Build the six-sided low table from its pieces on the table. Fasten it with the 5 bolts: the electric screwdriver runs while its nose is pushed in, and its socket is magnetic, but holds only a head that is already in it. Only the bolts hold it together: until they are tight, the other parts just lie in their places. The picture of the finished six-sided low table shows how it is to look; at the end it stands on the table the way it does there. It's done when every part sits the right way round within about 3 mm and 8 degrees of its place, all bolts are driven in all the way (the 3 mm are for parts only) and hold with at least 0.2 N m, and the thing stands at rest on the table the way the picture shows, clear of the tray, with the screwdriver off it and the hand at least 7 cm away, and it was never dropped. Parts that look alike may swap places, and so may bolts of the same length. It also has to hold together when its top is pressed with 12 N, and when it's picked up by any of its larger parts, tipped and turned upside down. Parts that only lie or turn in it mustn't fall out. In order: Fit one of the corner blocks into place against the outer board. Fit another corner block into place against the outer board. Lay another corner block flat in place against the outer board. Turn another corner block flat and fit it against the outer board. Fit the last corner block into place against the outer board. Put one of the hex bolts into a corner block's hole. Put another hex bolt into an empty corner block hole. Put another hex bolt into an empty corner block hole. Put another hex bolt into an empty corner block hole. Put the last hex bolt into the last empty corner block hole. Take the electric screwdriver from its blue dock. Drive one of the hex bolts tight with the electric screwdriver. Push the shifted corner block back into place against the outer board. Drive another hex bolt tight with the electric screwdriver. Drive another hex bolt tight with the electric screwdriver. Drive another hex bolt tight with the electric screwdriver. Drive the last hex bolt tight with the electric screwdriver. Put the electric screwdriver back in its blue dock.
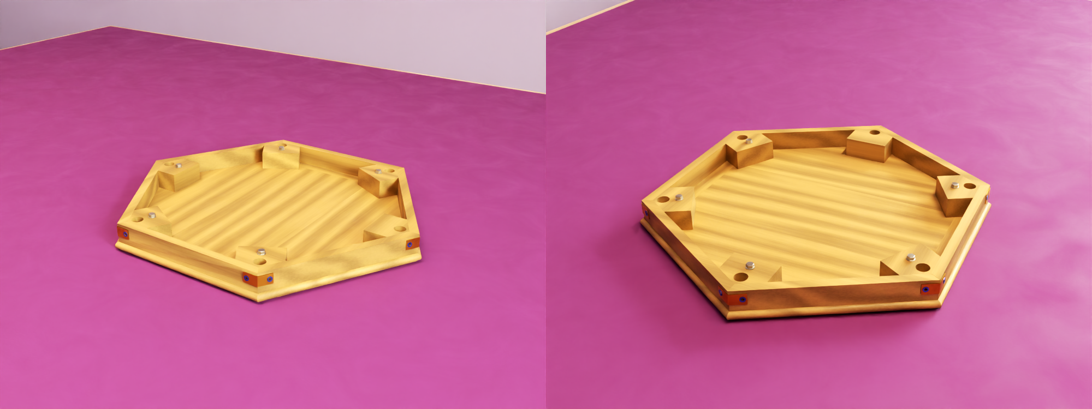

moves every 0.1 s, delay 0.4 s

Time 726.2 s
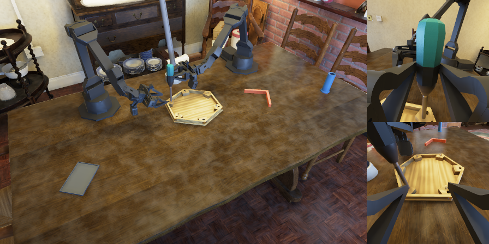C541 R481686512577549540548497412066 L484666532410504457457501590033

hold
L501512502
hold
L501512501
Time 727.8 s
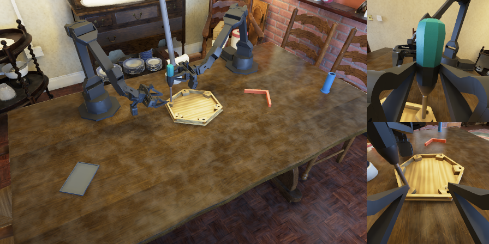C541 R481686512577549540548497412066 L484667532410504457457502590033

hold
hold
hold
hold
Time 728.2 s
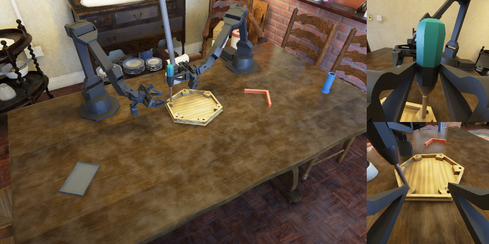C541 R481686512577549540548497412066 L484667532410504457457502590033

hold
hold
hold
hold
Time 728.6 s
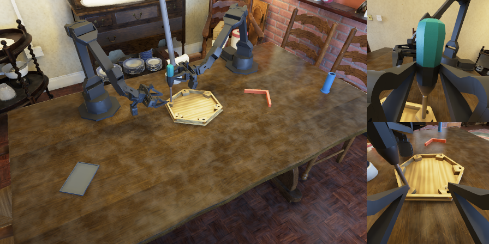C541 R481686512577549540548497412066 L484667532410504457457502590033

hold
hold
hold
hold
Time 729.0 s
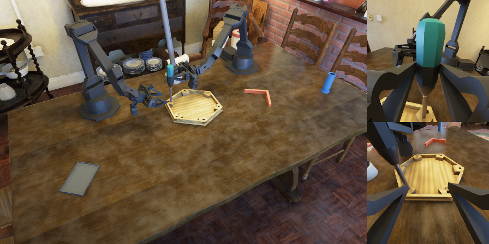C541 R481686512577549540548497412066 L484667532410504457457502590033

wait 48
L504502499502501501500
L507493497502501506500
L513491494505501511500
L517492491507500514500
L519495489508500516500
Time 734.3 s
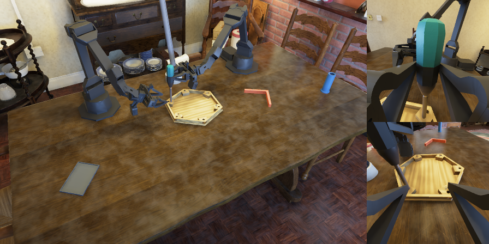C541 R481686512577549540548497412066 L484667532410504457457502590033

L521496488509500517500
L521497488510501517500
L521498488510501517500
L520499489510501517500
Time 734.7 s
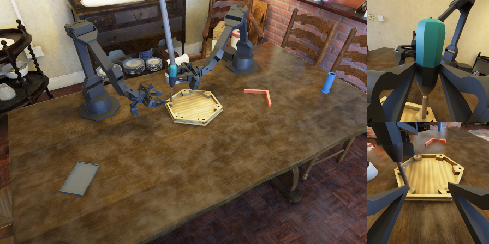C541 R481686512577549540548496412066 L488667529410497457458491590033

L520499489510500516500
L516487492506501515500
L512470496501501512500
L508462499498501509500
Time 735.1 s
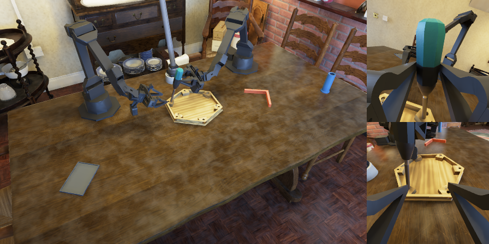C541 R481686512577549540548496412066 L494668525411487457462473589033

L505462499
L504462499
L503462500495499504500
L503461500494499504500
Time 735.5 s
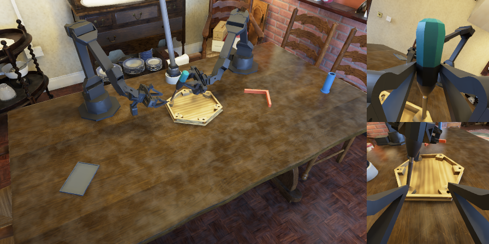C541 R481686512577549540548496412066 L497668524412482457465465587033

hold
hold
L502461501
hold
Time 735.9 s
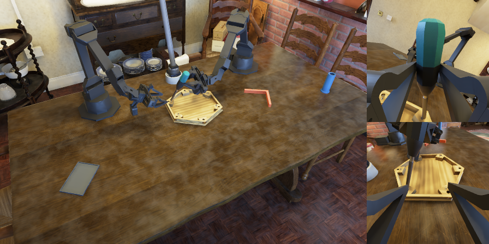C541 R481686512577549540548496412066 L498668523412483457465464586033

hold
hold
hold
hold
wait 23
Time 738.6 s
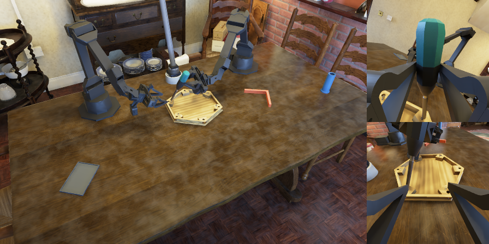C541 R481686512577549540548496412066 L498668523412482457465464586033

hold
hold
hold
hold
hold
hold
hold
hold
hold
hold
hold
hold
hold
hold
hold
hold
hold
L502463501
hold
hold
hold
hold
hold
hold
hold
hold
hold
hold
hold
hold
R502493499
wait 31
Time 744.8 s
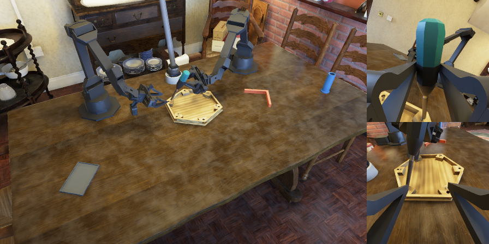C541 R481686512577549540548496412066 L498667523412482457465464586033

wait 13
L502460501
L501452502493500504500
L498444497491499501500
L493437486486496495500
L488442471483493487500
L486458457482490480500
L489467453483489478500
L493471455484488480500
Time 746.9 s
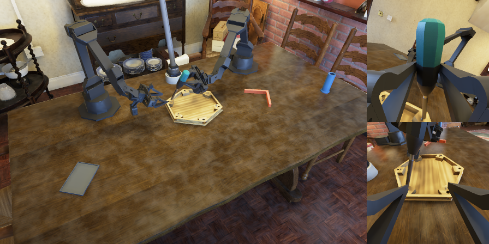C541 R481686512577549540548496412066 L497665523411484456463466587033

L497479464487490484500
L499485475490492490500
L499490486493495495500
L499495495496498499500
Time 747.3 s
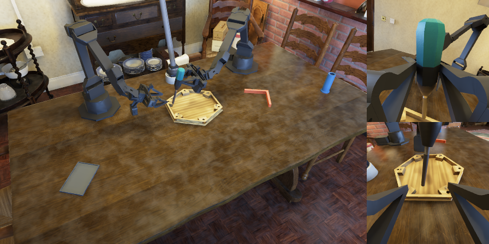C541 R481686512577549540548496412066 L493659511414497450450488586033

L499496500
L498492502
L498489503498501502500
hold
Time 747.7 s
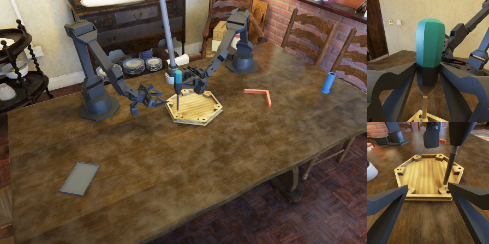C541 R481686512577549540548496412066 L494660503418505443443502582033

hold
hold
hold
hold
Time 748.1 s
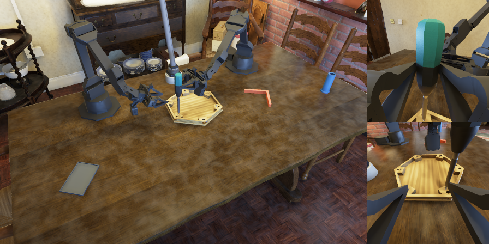C541 R481686512577549540548496412066 L494662503419505442442502582033

hold
hold
hold
hold
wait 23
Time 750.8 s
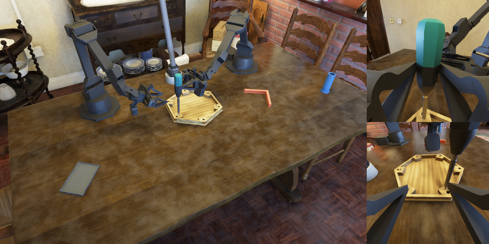C541 R481686512577549540548496412066 L493663503418505442442502582033

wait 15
L498485502
L497487502497501503500
L497489501
L497491501
L498492501
L500492502498501502500
L500493502
hold
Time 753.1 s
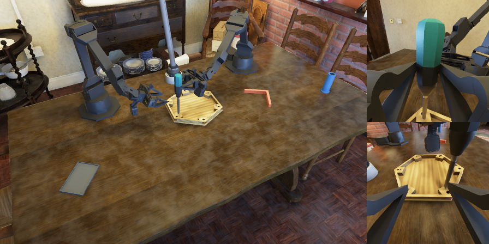C541 R481686512578549540548496412066 L493664503418505443443503582033

L501490501
hold
hold
hold
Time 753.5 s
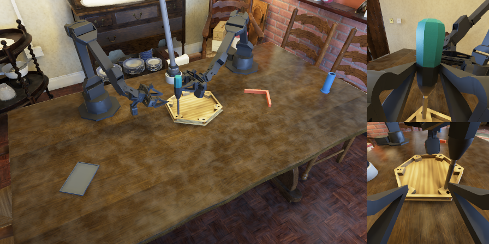C541 R481686512578549540548496412066 L493665503418505443443503582033

hold
hold
hold
hold
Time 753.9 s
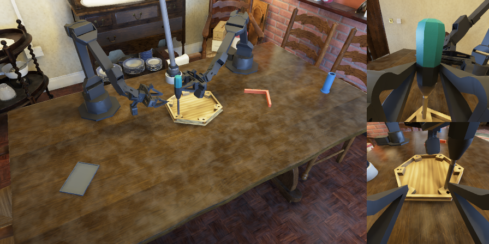C541 R481686512578549540548496412066 L493665503418505443443503582033

hold
hold
hold
hold
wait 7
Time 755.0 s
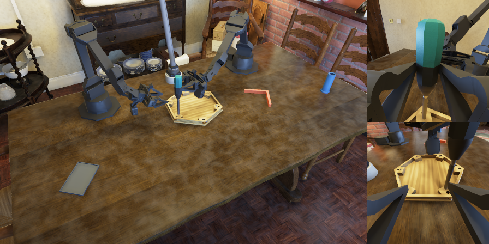C541 R481686512578549540548496412066 L493665503418505443443503582033

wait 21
L500492501499500501500
L500496501500499500500
L501500501
L501505501501500499500
L501508502
L501510501501500498500
L501511501
hold
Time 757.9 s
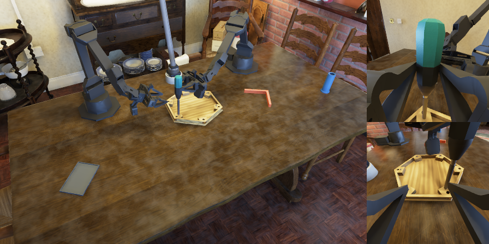C541 R481686512578549540548496412066 L494665503418505443443503582033

L501510500
hold
L500510500502500498500
L500511500
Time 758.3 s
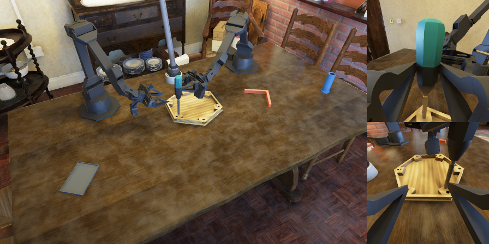C541 R481686512578549540548496412066 L494665503418505443443503582033

hold
L501511500
L501511500
hold
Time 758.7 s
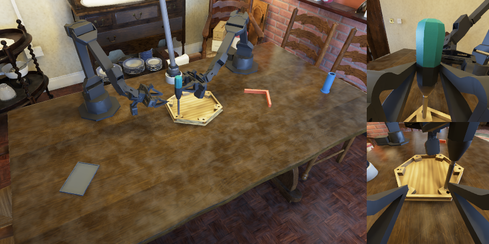C541 R481686512578549540548496412066 L494666503418505443443503582033

hold
L501512500
hold
hold
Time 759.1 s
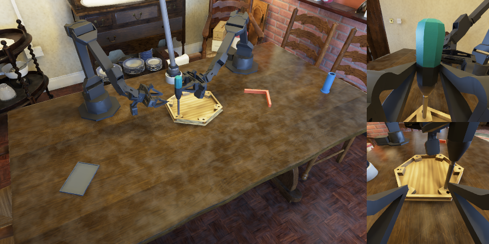C541 R481686512578549540548496412066 L494666503418505443443503582033

L501512499
hold
L501512500
hold
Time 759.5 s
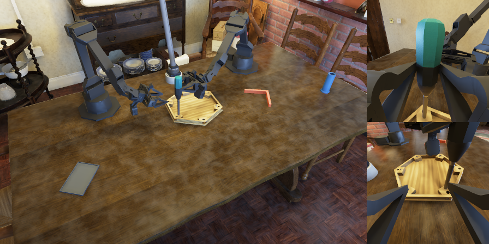C541 R481686512578549540548496412066 L494666503418505443443503582033

hold
hold
hold
hold
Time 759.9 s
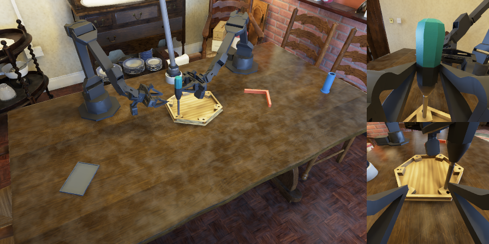C541 R481686512578549540548496412066 L494666503418505443443503582033

L500512500
hold
L500512500
L500512500
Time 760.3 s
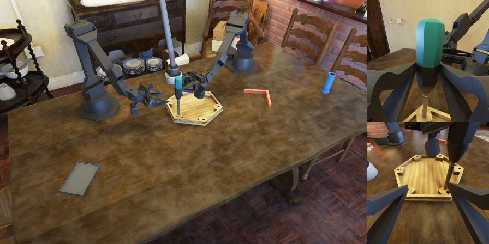C541 R481686512578549540548496412066 L494666503418505443443503582033

L500512500
hold
hold
hold
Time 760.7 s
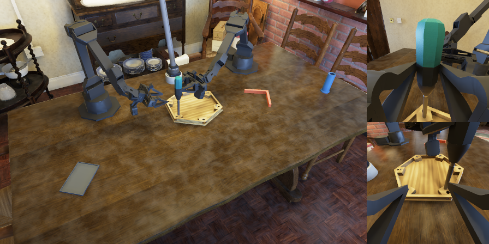C541 R481686512578549540548496412066 L494666503418505443443503582033

hold
hold
hold
hold
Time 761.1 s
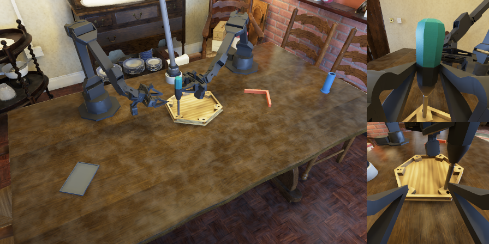C541 R481686512578549540548496412066 L494667503418505443443503582033

hold
hold
hold
hold
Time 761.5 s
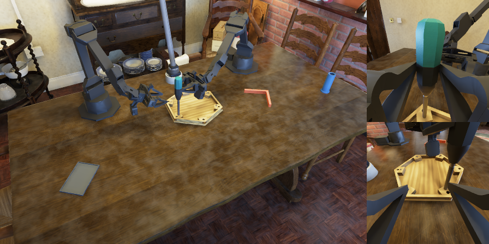C541 R481686512578549540548496412066 L493667503418505443443503582033

hold
hold
hold
hold
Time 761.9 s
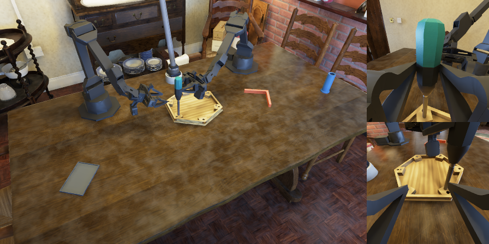C541 R481686512578549540548496412066 L493667503418505443443503582033

hold
hold
hold
hold
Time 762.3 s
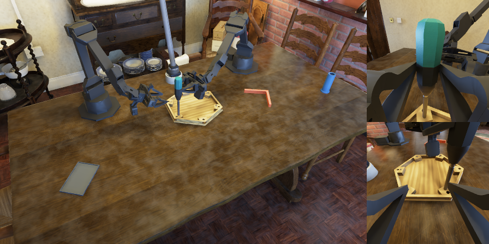C541 R481686512578549540548496412066 L493667503418505443443503582033

hold
hold
hold
hold
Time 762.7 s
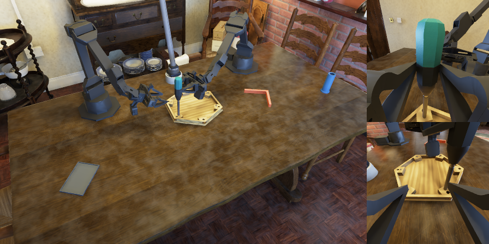C541 R481686512578549540548496412066 L493667503418505443443503582033

hold
hold
hold
hold
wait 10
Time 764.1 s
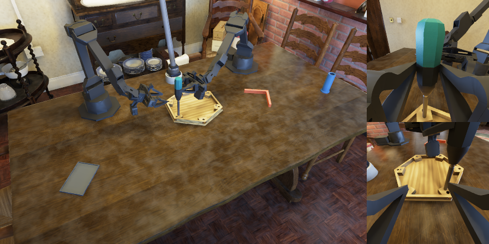C541 R481686512578549540548496412066 L493667503418505443443503582033

hold
hold
hold
hold
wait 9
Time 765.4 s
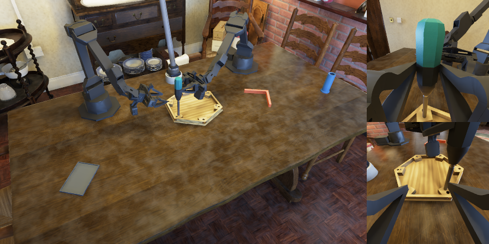C541 R481686512578549540548496412066 L493667503418505443443503582033

hold
hold
hold
hold
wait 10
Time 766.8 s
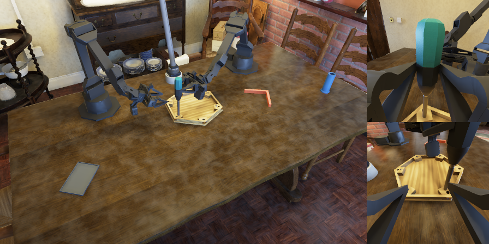C541 R481686512578549540548496412066 L493667503418505443443503582033

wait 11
L502505500502500501500
L505497498502500505500
L509490497502501509500
L515490495504501513500
L518493494505501516500
L521495492506501518500
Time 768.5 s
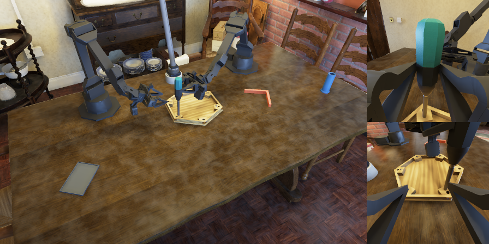C541 R481686512578549540548496412066 L494667503418505443443503582033

L522496491507501519500
L523497491507501519500
L523497491507501518500
L523498492506500518500
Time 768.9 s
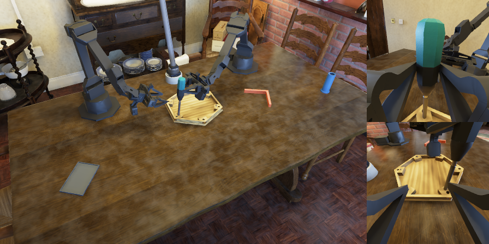C541 R481686512578549540548496412066 L498667501418499443443492582033

L521491493505500517500
L517473497501500514500
L511458500497501510500
L506454501
